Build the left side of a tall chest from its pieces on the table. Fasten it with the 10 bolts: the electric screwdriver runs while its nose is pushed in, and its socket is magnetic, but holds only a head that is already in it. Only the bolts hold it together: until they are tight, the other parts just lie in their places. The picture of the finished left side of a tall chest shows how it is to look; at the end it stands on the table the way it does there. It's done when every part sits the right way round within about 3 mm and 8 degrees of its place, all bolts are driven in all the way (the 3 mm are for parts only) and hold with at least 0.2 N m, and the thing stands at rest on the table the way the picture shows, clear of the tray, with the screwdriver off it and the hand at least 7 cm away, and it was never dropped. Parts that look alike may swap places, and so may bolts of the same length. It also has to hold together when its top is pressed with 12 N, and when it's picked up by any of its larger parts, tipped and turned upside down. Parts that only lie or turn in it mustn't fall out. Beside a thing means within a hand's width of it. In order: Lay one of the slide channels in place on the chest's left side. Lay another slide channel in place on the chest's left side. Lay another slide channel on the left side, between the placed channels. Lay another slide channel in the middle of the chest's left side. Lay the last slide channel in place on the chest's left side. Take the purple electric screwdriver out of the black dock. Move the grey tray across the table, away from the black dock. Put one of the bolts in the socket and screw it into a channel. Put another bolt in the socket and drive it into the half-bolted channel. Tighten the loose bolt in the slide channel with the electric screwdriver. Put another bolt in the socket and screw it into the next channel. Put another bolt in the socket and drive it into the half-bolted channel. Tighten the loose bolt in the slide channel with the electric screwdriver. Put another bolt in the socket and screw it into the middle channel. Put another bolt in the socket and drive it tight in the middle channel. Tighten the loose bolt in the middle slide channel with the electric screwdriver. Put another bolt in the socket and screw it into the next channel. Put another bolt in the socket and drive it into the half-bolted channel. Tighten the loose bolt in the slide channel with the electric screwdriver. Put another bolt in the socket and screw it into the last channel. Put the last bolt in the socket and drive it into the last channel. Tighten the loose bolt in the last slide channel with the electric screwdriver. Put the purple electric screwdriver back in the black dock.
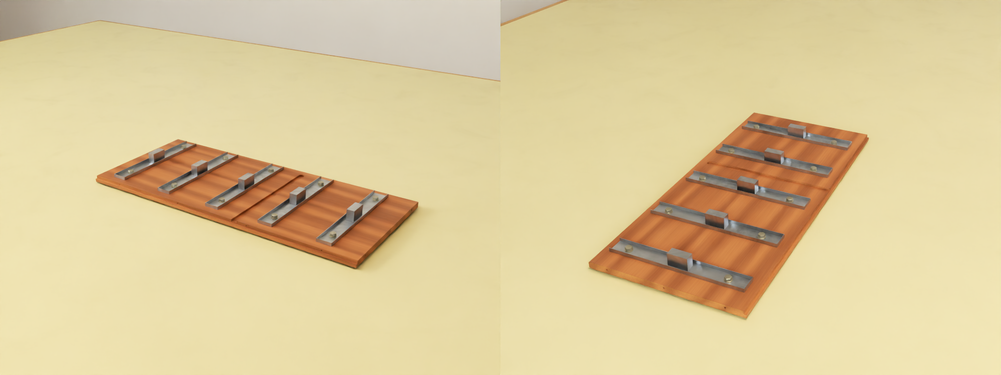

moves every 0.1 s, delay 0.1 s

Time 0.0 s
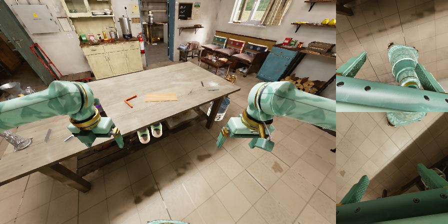C543 R561596305500600501400500503110e624549270 L440598305500600499600500500110e375551275

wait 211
L500500502501500500500
L501500505502501499500
L502500508504502498500e499499499
R500499499 L502500511506503497500
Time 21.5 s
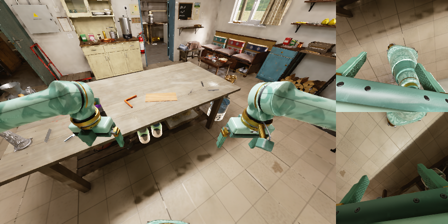C543 R561597305500600501400500503110e624549270 L441598306501600501600499499110e375551275

R500499499 L502500514507504497500e498497497
L503500518509505497500
L503498523512507497500e497496497
L503497527514509497500e496495496
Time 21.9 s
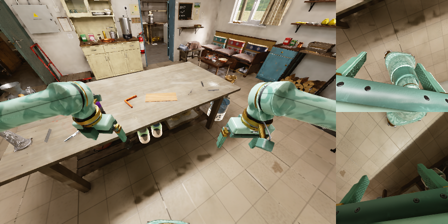C543 R561596305500600501400500503110e624548271 L442598313506599513600495492110e374550274

L503494532517510497500e496496495
L503491535519512497500e496497494
L502488537522515499500e496497493
L502484540525517501500e495496493
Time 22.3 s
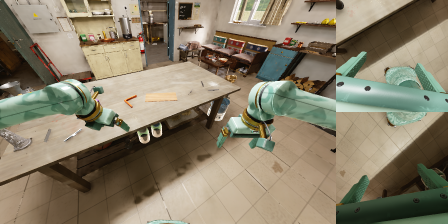C543 R561596305500600501400500503110e624548270 L443595328513593535597496475110e373548272

L501480541528519504500e495496492
L501474541530521507500
L502468539533523510500e495496491
L503465536535525513500
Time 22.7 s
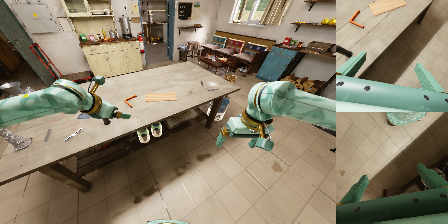C543 R561597305500600501400500503110e624549270 L443586345521574564585519450110e371548270

L504461530537527517500e494495490
L506459523539528522500
L508458516541528526500e494496489
L511461507542529530500
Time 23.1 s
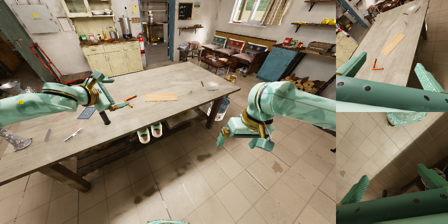C544 R561596305500600501400500503110e624549270 L446570358536540584550568446110e369546266

L513466497542529534500
L516474488543529536500
L518481481543530537500
L523487473541531536500
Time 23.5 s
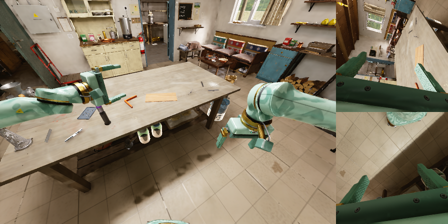C543 R561597305500600501400500503110e624549270 L452557356559512580490599492110e367545262

L525492466540532535500
L522501462537533535500e499495497
L515513461535534535500
L506526462532533536500
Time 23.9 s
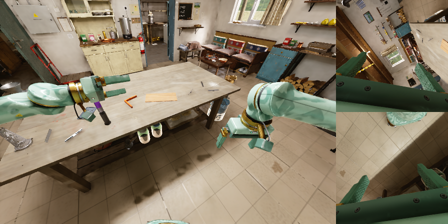C543 R561597305500600501400500503110e624549271 L461556342585513551455568558110e366543260

L496534465529532536500
L486537469525531536500
L478537474520529535500
L472533480515527534500
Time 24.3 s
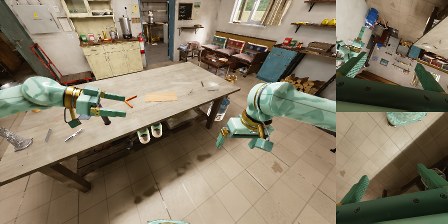C543 R561597305500600501400500503110e624549271 L459570328587545522469514594110e366542259

L467528484511524533500
L462523489509520531500
L459518493506517530500
L458513496504514528500
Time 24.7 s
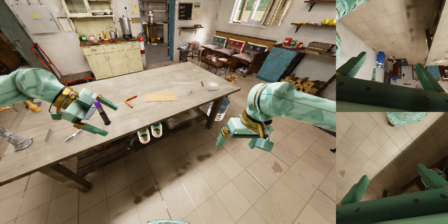C543 R561597305500600501400500503110e624549270 L444582322563577507501490600110e366538259

L458508498502511526500
L459504499501509524500
L462500499501507522500
L466497499500504519500
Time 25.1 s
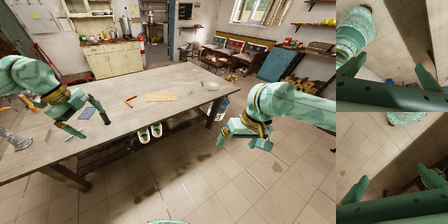C543 R561597305500600501400500503110e624549270 L426585321532595502521491597110e367535260

L470496499499502517500e502497503
L475495500499502515500
L479494500499501512500
L483493499499500509500
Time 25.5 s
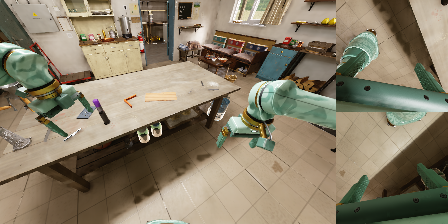C544 R561596304500600501400500503110e624548270 L414582320510600501526497597110e367532260

L488495498499500507500
L492497499500500505500
L495498500500500503500
L498499500
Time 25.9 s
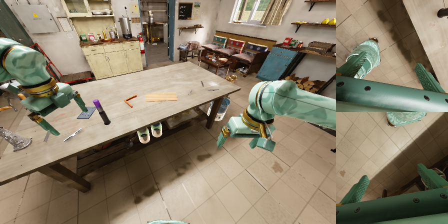C543 R561596304500600501400500503110e624548270 L409581320501600500526500597110e367530260

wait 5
R500500500
R499500502501499500500
R498501505503498501500e500498500
R497502509504497502500
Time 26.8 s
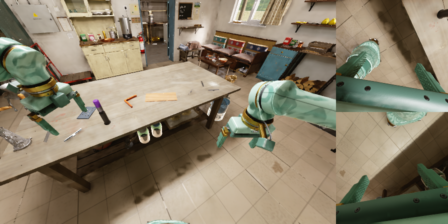C543 R560596305500600502400500503110e624548271 L409581320501600500526500597110e367530260

R497502513506495502500e500497500
R496502516507493502500e499495500
R495502520509492502500e499495501 Le499503500
R494502523512490502500e500496501
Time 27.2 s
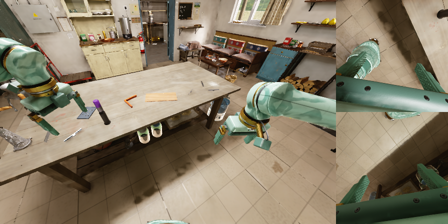C544 R559597310497600510400498495110e624548271 L409581320501600500526500597110e367530260

R494501528514488501500e500496501
R494498533516485501500e500494501
R493497535519482500500e500494501
R492495537522480498500e500495500
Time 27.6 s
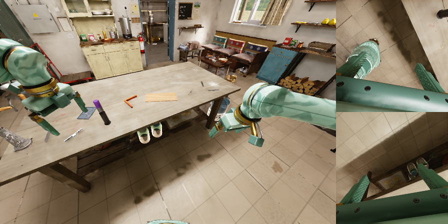C543 R557598322492596527403498478110e624545272 L409581320501600500526500597110e367532261

R491490540524477496500e499493500
R490487541526473494500e500492500
R489484540528470491500e500493500
R487479538531467487500e500492500
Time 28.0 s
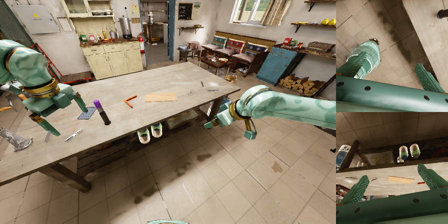C543 R553595339483583553416516448110e623543273 L409582320501600500526500597110e367532261

R485476532533465484500e500491499
R482476525534463481500e501492499
R480476518536460477500e500491499
R478480509536458473500
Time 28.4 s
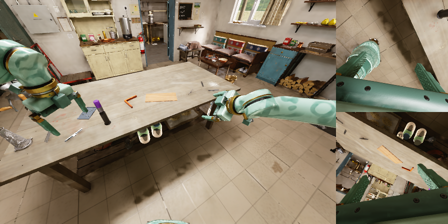C543 R547586353466559574457560432110e623539273 L409581320501600500526500597110e367532261

R476482500537457470500e500490498
R476486489538456470500 Le500501500
R475480481538457474500
R476475474536458479500
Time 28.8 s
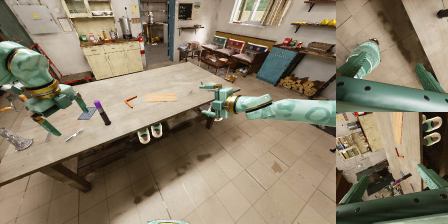C543 R537580354440539570525592471110e623536273 L409582321501600500526500597110e367532261

R479470468535459481500
R487479461534459480500e506495490
R495490459532460478500e506499490 Le500500500
R505502461529463475500
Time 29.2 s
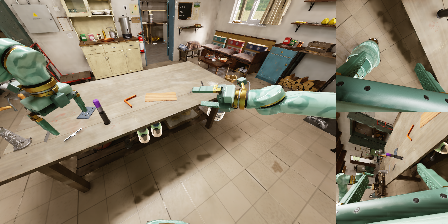C543 R529568341415531543549577542110e625531269 L409580320501600500526500597110e367531261

R515509464527465474500e505496490
R524517467524466473500
R532520474521469472500e504499492
R539520480518472471500
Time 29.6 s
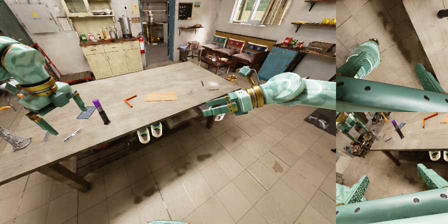C543 R535571326416552514535533588110e627529264 L409580320501600500526500597110e367531260

R545520484514475471500e504499493
R548517488511478472500
R550514492509481473500e503498494
R550511495507484474500 Le500503500
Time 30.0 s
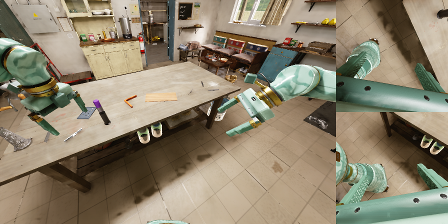C543 R552580320440580503506502600110e629530260 L409581320501600500526500597110e367531261

R549506497504488476500
R546502497503490478500
R542498497502492480500e502497496
R537497496501494482500 Le500500500
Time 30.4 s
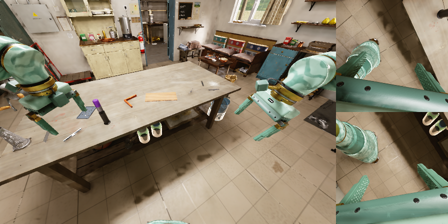C544 R573582318470595501486495599110e630528257 L409580320501600500526500597110e367530260

R533496497500496485500
R528497498499498487500
R523494499500499489500
R518495497500499492500
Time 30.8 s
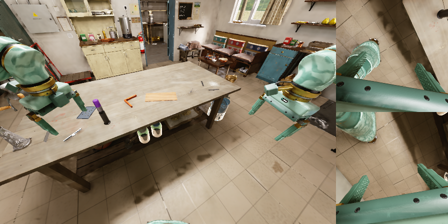C544 R587580317492600500479498598110e631528255 L409580320501600500526500597110e367531260

R513496497500499494500
R508498499
R504499500499500498500
hold
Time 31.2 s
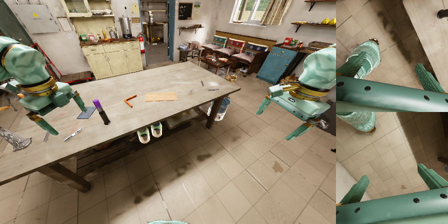C543 R593579316500600500477500597110e631528254 L409580320501600500526500597110e367531260

hold
hold
hold
hold
R500503500e501506501 L500502500e500505501
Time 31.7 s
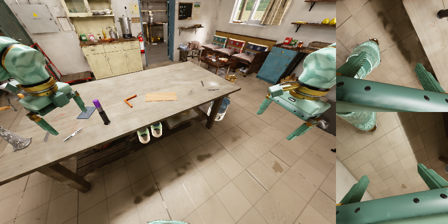C543 R593579316501600500477501597110e631527254 L409580320501600500526500597110e367531260

R500510500e502518502 L500509500e499516502
R500518500e503530503 L500518500e498527503
R500524501e503538504 L500525501e498535504
R500527500e503540504 L500528500e498538505
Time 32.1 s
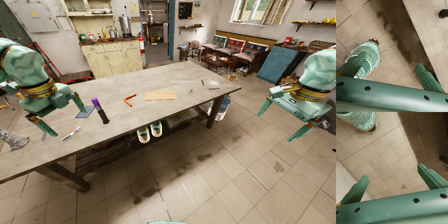C543 R593579315501600500477501597110e632529254 L409581318501600500526500597110e367532259

R500529499e503540504 L500528499e498539504
R500526499e503538504 L500526499e498536504
R499521499e502532504 L500521499e498530504
R500513499e502523502 L500513499e498521503
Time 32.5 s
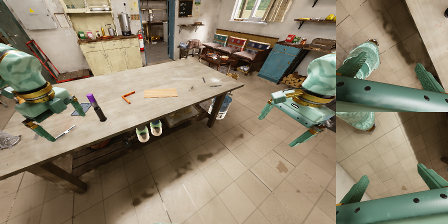C543 R593581311501600500477501597110e633536251 L409582314501600500526500597110e366537257

hold
hold
hold
hold
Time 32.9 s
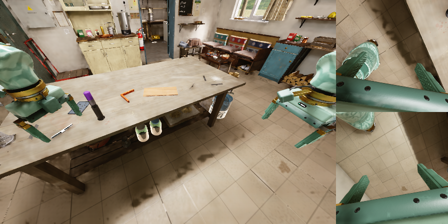C543 R593578309501600500477500597110e633537250 L408579312501600500526500597110e365538256

hold
hold
R500500499
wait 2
B501499500
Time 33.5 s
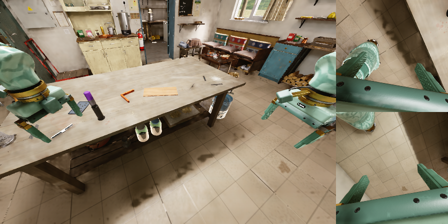C543 R593578309501600500477501597110e633537250 L409579312501600500526500597110e365538256

B502499501
B504498502
B505497503
B507497503
